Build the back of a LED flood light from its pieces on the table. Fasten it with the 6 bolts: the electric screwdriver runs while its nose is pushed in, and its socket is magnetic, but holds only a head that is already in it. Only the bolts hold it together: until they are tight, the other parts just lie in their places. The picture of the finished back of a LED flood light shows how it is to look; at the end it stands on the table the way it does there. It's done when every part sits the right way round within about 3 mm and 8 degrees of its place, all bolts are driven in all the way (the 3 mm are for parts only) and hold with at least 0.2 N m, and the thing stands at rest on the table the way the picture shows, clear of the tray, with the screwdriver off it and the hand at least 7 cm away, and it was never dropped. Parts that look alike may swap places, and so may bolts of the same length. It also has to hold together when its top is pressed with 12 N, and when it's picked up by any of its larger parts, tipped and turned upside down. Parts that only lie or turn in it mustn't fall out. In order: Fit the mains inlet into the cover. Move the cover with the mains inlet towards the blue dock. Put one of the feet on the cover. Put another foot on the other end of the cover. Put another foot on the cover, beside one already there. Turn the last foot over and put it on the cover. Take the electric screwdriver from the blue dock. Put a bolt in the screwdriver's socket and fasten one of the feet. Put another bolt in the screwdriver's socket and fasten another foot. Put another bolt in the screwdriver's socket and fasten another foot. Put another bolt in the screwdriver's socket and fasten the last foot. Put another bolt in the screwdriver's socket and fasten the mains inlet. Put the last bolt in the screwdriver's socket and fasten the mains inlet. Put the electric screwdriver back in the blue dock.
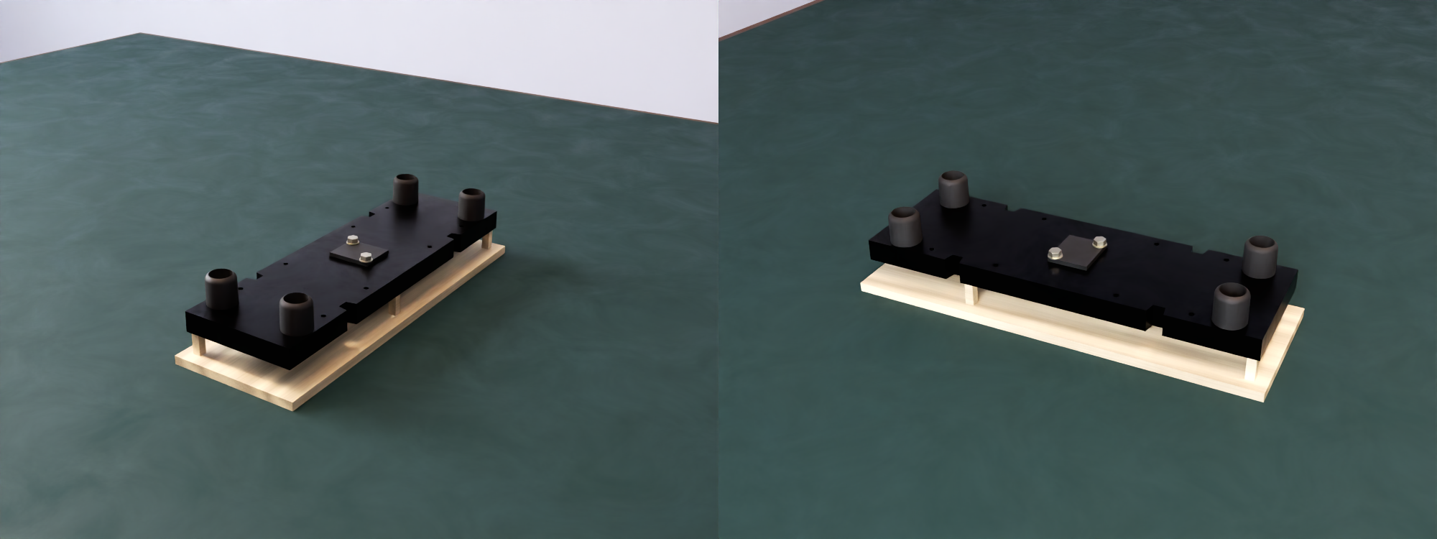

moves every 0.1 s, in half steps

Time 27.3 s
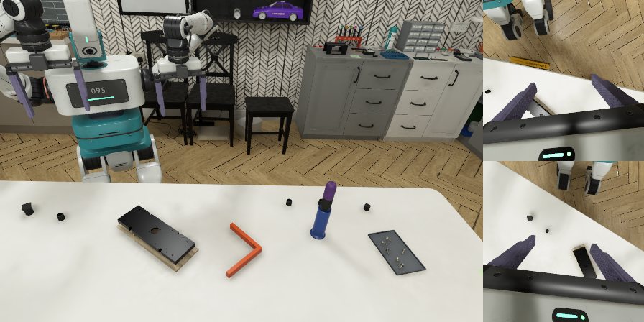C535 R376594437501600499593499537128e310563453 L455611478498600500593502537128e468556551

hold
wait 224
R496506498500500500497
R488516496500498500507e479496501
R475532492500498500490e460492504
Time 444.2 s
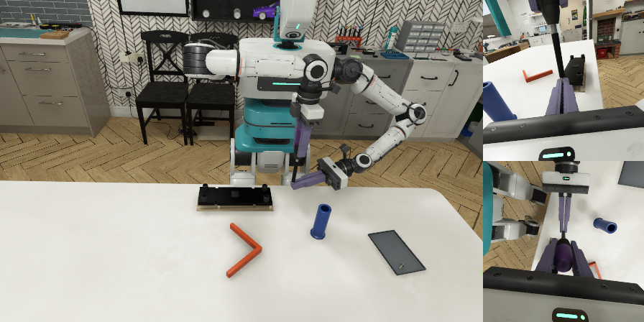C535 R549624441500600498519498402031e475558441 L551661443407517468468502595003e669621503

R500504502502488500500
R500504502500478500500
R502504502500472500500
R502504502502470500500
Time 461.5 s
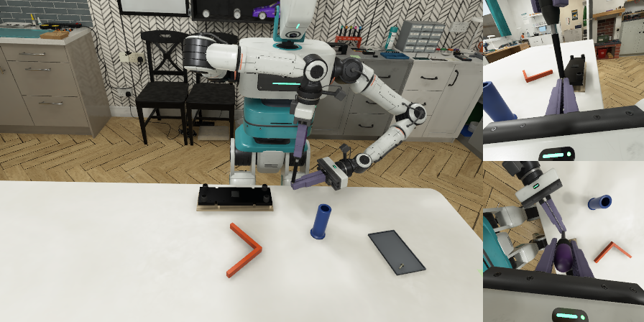C535 R549624442499600498466498406031e475554443 L551661443407517468468502595003e669621503

R500502502502430500500
R500502502502428500500
R500502502500426500500
R500502502500428500500
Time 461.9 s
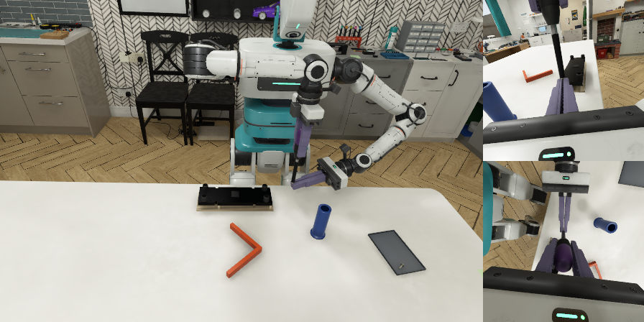C535 R549624441499600498519498402031e475558441 L551661443407517468468502595002e669621503

R500502502502434500500e498512496
R500502500502460500500
hold
hold
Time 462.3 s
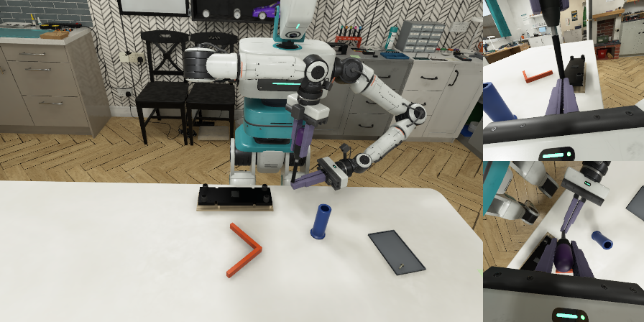C535 R549625441499600498554499416031e475560441 L551661443407517469468502595003e669621503

hold
hold
R500500502500504498500
R500500502500512498500
R502500500502520498500
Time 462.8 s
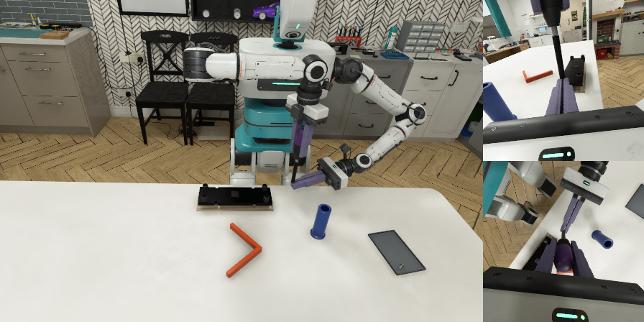C535 R549625441500600497552498414031e475560441 L551661443407517469468502595003e669621503

R502500500502526500500
R502500502500528500500
R502500502500530498500
R500500500502532498500
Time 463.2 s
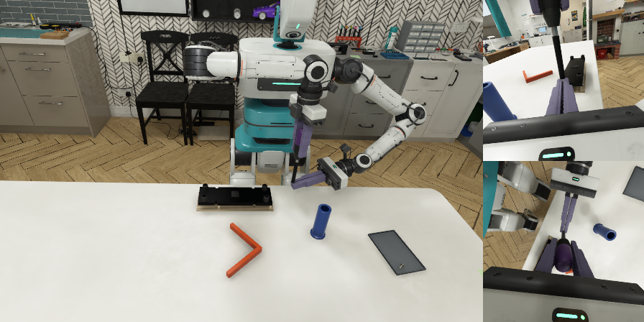C535 R549625441499600497531498405031e475559441 L551661443407517469468502595002e669621503

R502500500502534498500
R502500500500526500500
R502500502500504500500
R500500500502490498500
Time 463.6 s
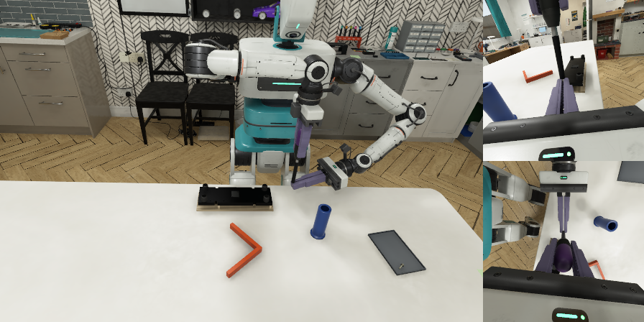C535 R549625441499600498515498401031e475558441 L551661443407517469468502595003e669621503

R500500500502490498500
hold
hold
hold
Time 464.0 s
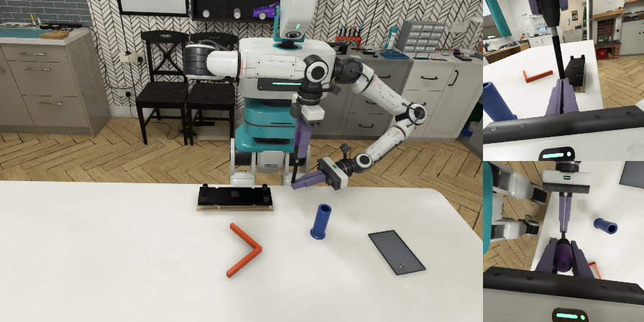C535 R549625441499600498520498402031e475558441 L551661443407517468468502595003e669621503

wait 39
L500500500500500500515
L500500500500500500511
hold
hold
hold
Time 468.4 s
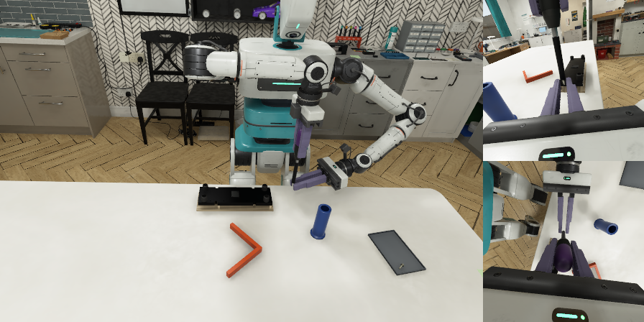C535 R549625441500600498520499402031e475558441 L551661443407517468468502595014e669621503

hold
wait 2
R500496500
R500488500
R500480500
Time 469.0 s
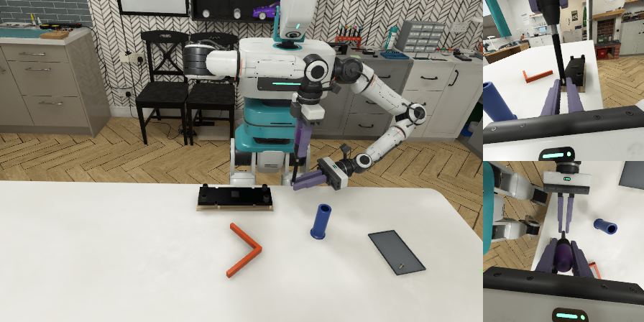C535 R549624441500600498520499402031e475558441 L551661443407517468468502595014e669621503

R500470500
R498460500
R500464500
R500474500
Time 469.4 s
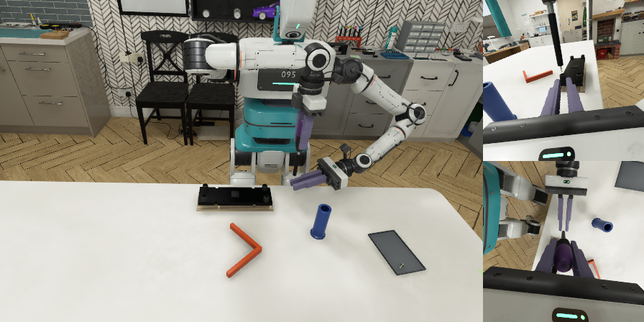C535 R549617441500600498520499402031e475555442 L551661443407517468468502595014e669621503

R500486500
hold
R500498500
hold
R500498500
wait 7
R498498500500502500500 L498500500
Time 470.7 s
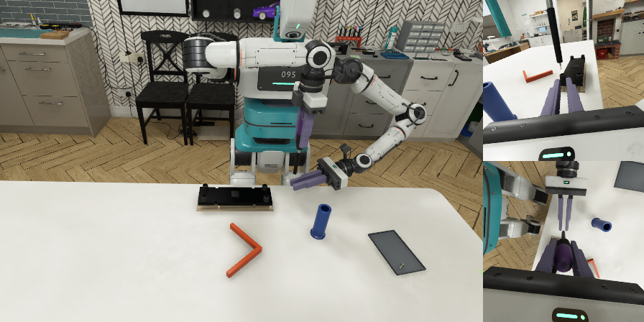C535 R549616441499600498520498402031e475554443 L551661443407517468468502595014e669621503

R492500500500508500500 L490500500502502494500
R482504499500516500500 L480502497502504488500
R476504499500524500500 L474502493503504484500
R474504501500526500500 L472500495503504482500e494468440
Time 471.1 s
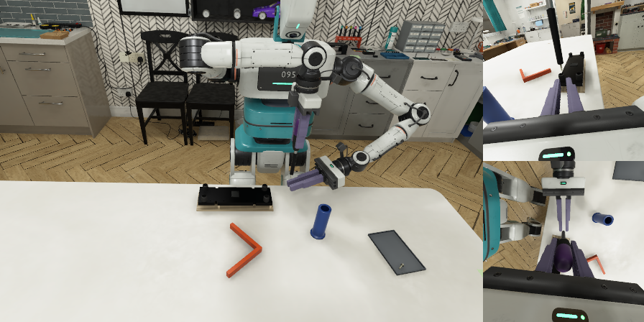C535 R547616441499600498512498401031e471554443 L548661442407522470470502595014e669618495

R474502501500526500500 L472498495503504482500
R474502501500528500500 L470498495503504482500
R470504501500530500500e472490511 L470500495503504482500
R466506501500534500500 L472500495503506482500
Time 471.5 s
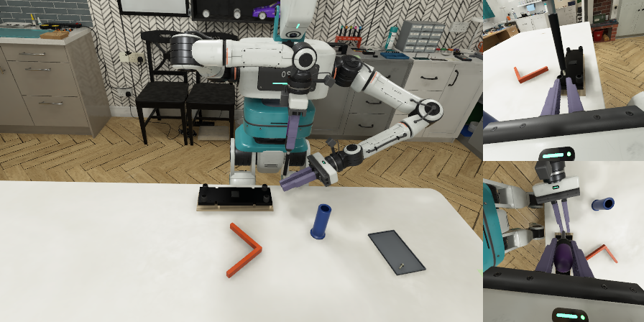C535 R540618442499600498488498401031e465553445 L540661441410536474474505596014e665606478

R464504501500536500500 L474502495503506480500
R464504501500536502500 L474502495503506480500
R458506503500542502500 L468502493503508476500
R442508502500560500500 L454502492505510468500
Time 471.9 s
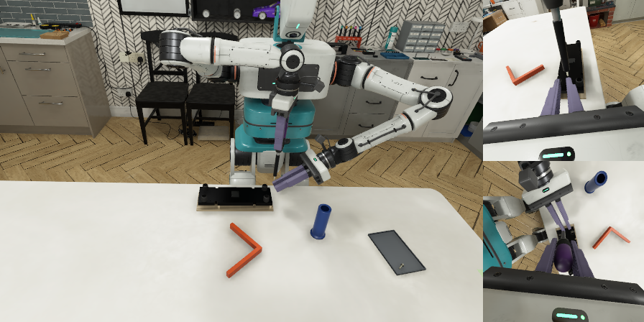C535 R533619442498600498464498407031e458552448 L535661440415547478478506597014e653586459

R422512501500576500500 L442502490507514460500e331338414
R414512499500582500500 L440500488507516456500
R416510499500582500500e424500546 L446502488507516460500
R420510501500582500500 L460516493507512470500
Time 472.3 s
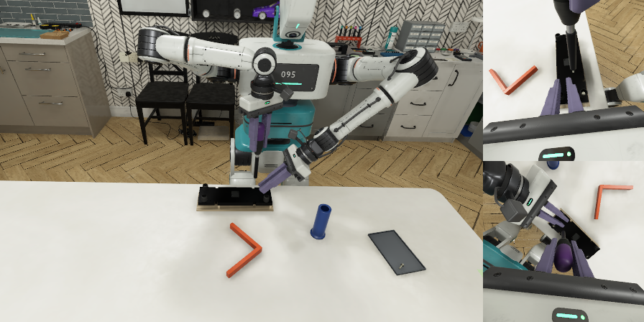C535 R517621443499600499419499441031e441552456 L523660437430570489490505599014e617556447

R426514500500574502500 L474530495505508482500
R446526500502554502500 L488534498
R468536499502532502500 L498530498500500498500
R486534500500514502500 L502520498
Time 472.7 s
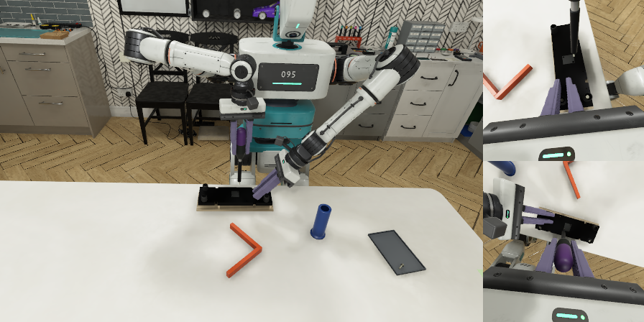C535 R503626444499600501401499485031e431556462 L519667436438578495496503600014e607557445

R496524500e498504500 L500512500
R500512500
L500502502
hold
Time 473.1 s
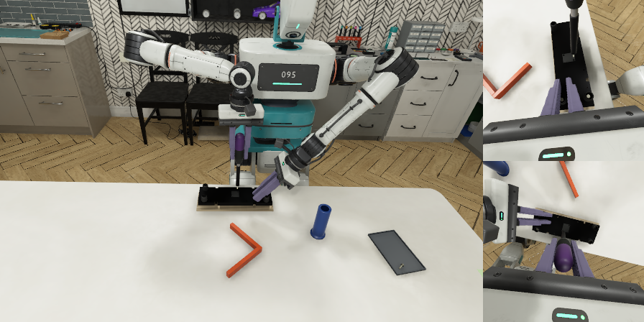C535 R502631444498600500401498488031e431557462 L519669436438578494495503600014e607558445

hold
hold
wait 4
R500500500
R502506500
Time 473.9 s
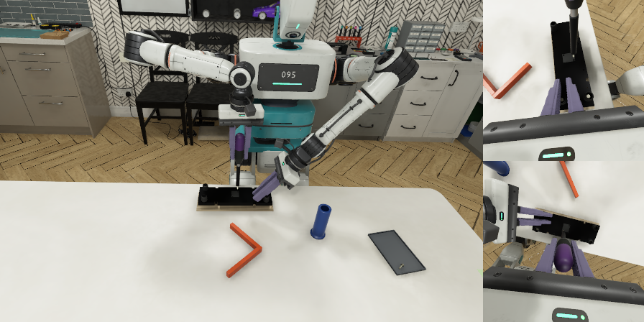C535 R502631444498600500401498488031e431557462 L519669436438578494495503600014e607558445

R502510500
R500510500
R500510500
R500508502
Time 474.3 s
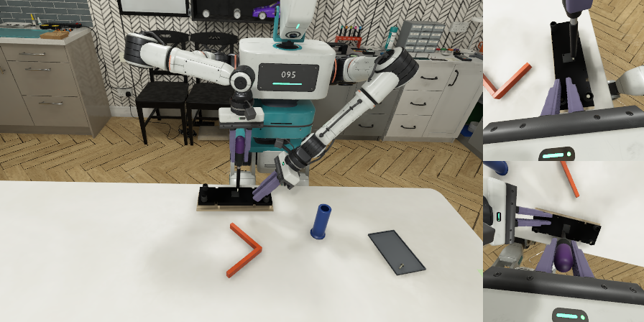C535 R503634444498600500401498488031e431558461 L519669436438578494495503600014e607558445

R500506502
R500504500
R500504500
hold
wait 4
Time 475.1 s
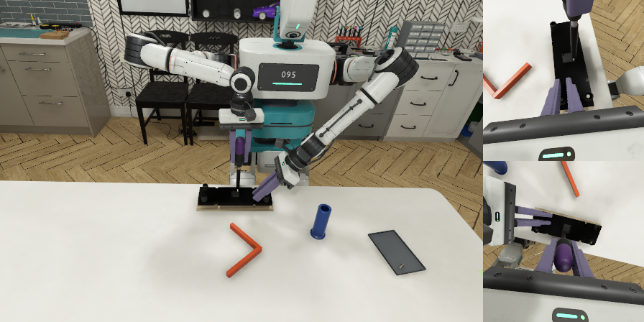C535 R503635444498600500401498488031e431558461 L519669436438578494495503600014e607558445

R500500498
R500496498
R500494498
hold
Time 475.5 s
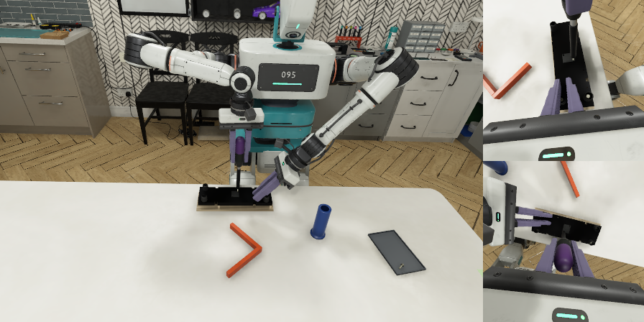C535 R503634443498600500401498488031e431558461 L519669436438578495495503600014e607558445

R500500500
R500506502
R500506502
R500502500
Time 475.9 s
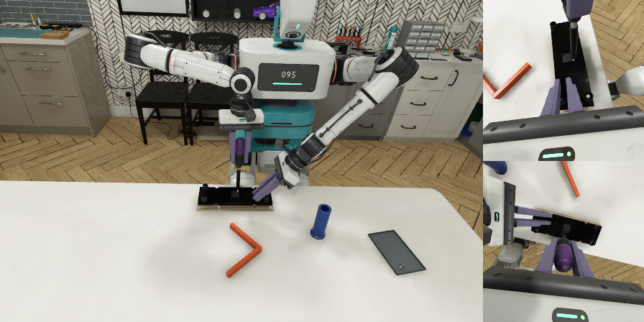C535 R503635444498600500401498488031e431558461 L519669436438578495495503600014e607558445

hold
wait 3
R500500500
R500502500
R500504500
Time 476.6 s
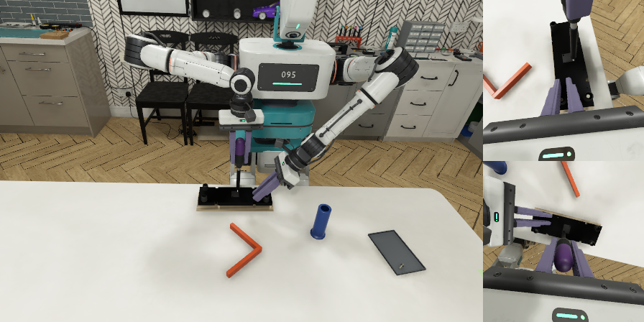C535 R503635444498600500401498488031e431558461 L519669436438578494495503600014e607558445

R500504500
R500504500
R500504500
R502504500
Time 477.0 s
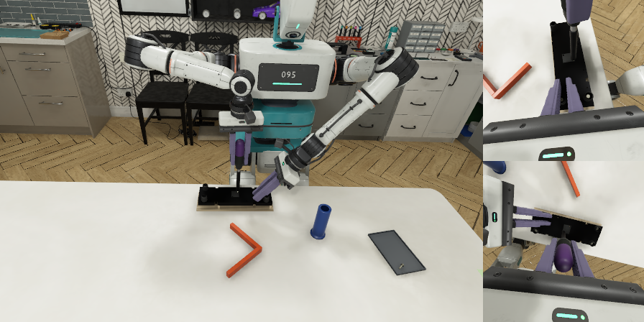C535 R503637444498600500401498488031e431559461 L519669436438578494495503600014e607558445

hold
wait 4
R500504500
R500506500
hold
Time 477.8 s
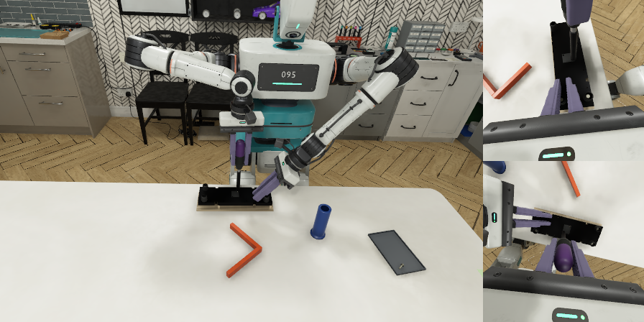C535 R503637444498600500401498488031e432559460 L519669436438578494495503600014e607558445

R500508500
hold
hold
R500506500
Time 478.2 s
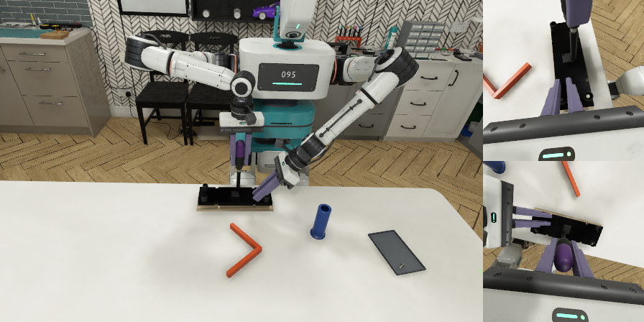C535 R503637444498600500401498488031e432559460 L519669436438578494495503600014e607558445

R500508500
hold
R500508500
hold
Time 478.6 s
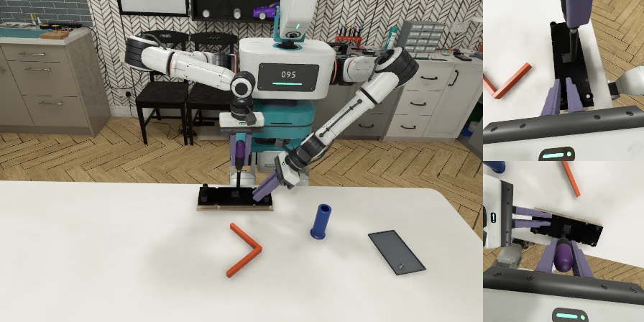C535 R503638444498600500401498488031e432559460 L519669436438578494495503600014e607558445

R500508500
hold
R500508500
hold
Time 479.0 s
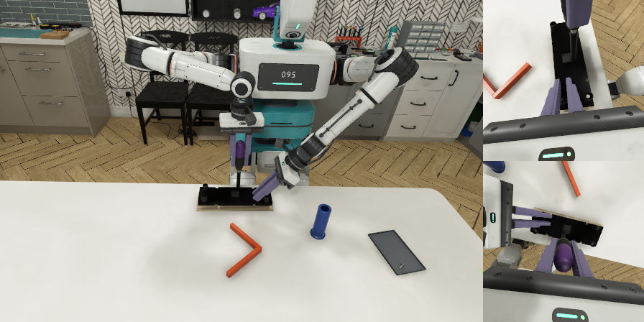C535 R503638444498600500401498488031e432559460 L519669436438578494495503600014e607558445

R500508500
hold
R500508500
hold
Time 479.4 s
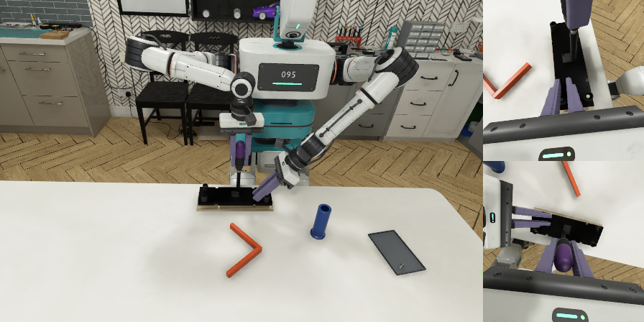C535 R503638444498600500401498488031e432560460 L519669436438578494495503600014e607558445

R500508500
hold
R500508500
hold
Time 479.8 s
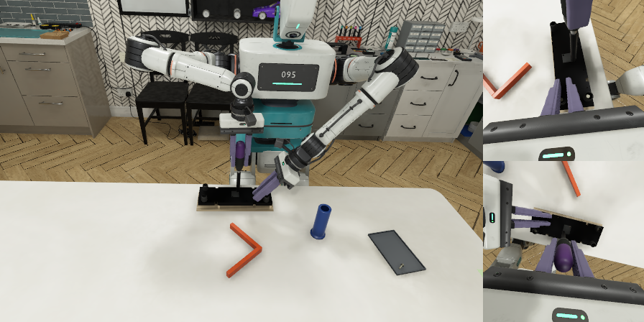C535 R503638444498600500401498488031e432560460 L519669436438578494495503600014e607558445

R500508500
hold
R500508500
hold
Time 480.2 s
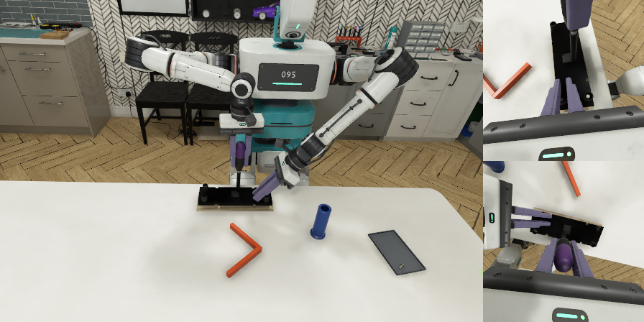C535 R503639444498600500401498488031e432560460 L519669436438578494495503600014e607558445

R500510500
hold
hold
hold
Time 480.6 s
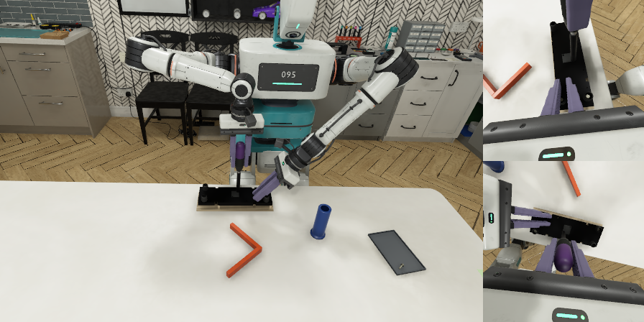C535 R503639444498600500401498488031e432560460 L519669436438578494495503600014e607558445

hold
R500508500
hold
hold
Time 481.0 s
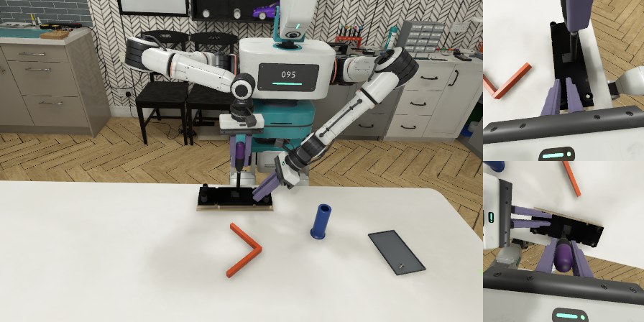C535 R503639444498600500401498487031e432560460 L519669436438578494495503600014e607558445

R500508498500504498500
hold
R500508500
Re481666475
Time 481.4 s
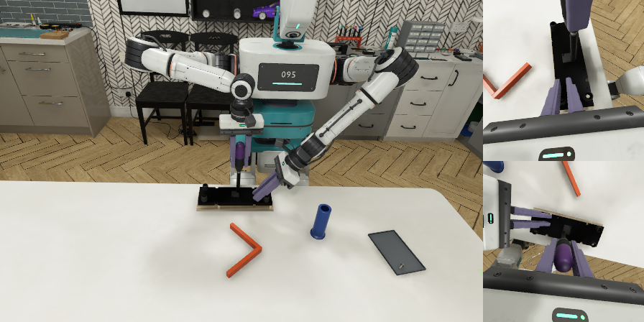C535 R503639444498600500401498489031e432560460 L519669436438578494495503600014e607558445

hold
hold
hold
hold
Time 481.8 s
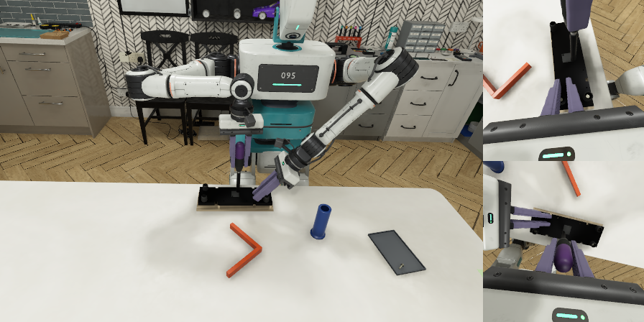C535 R503639444498600500401498489031e430580456 L519669436438579495495503600014e607558445

hold
hold
hold
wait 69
R500502498
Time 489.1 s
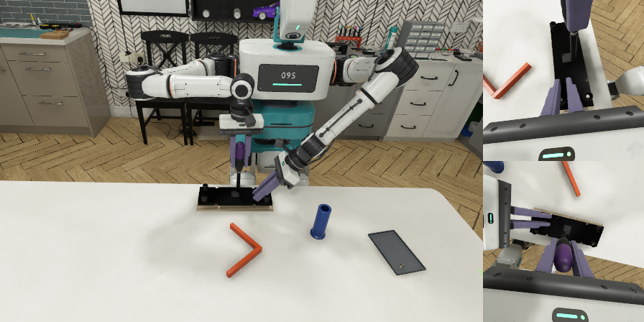C535 R503639444498600500401498489031e430580456 L519669436438578495495503600014e607558445

R500490500
R500478500
R502466498
R502456498
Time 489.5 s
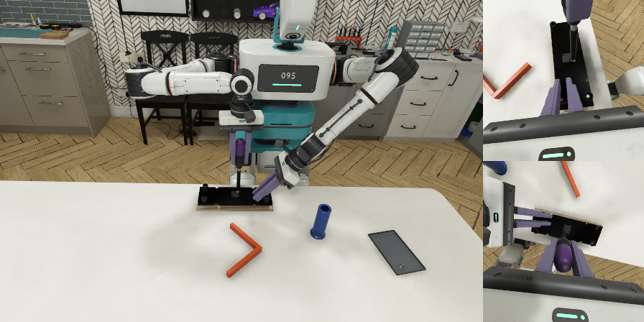C535 R503635444499600500401499489031e430579457 L519669436438578495495503600014e607558445

R502450500
R500454500 L500494500
R500466498 L500480500
R500482500 L502460498498502500500
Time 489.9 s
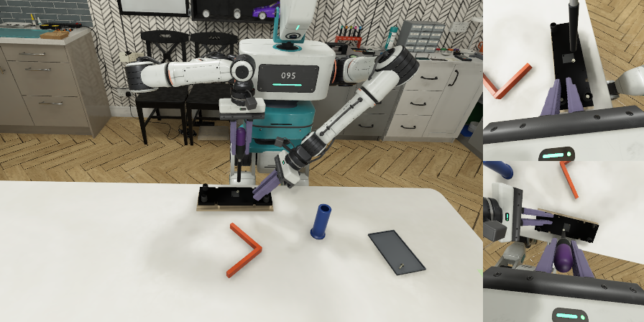C535 R503626443499600500401499489031e431574456 L519667436438579495495503600014e607557446

L508442494496506498500
R500496500 L529440483488518494500e541462519
R500498500 L557452464476534489500
L578468449468546485500e590512511
